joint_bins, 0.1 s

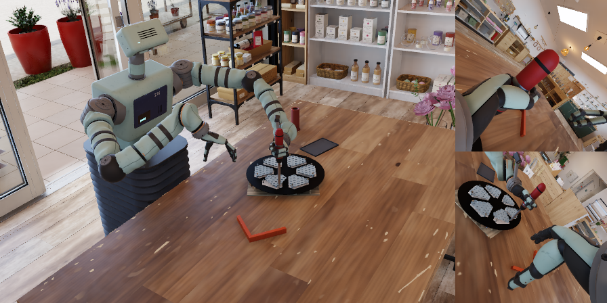R joints 71 49 -36 110 94 -101 60, 542 -100 217, 1 0 -100, 82 57 1, 81, tips 13 -11 103, 18 87 105, 3 89 105. L joints 89 47 -101 64 32 52 130, 646 46 195, -28 -96 6, -95 28 10, 0, tips 29 -54 86, 17 -30 58, 5 -31 57. Torso joints 184. Base. Camera 1442 -1170 1007, -55 68 -48, 80 60 -7

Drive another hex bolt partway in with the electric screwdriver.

128 128 128 128 128 128 128 255 128 128 128 128 128 128 128 128 128 128 127 128 127 128 129 128 0 128 128 128 128 128 128 128 128 128 128 128 128 128
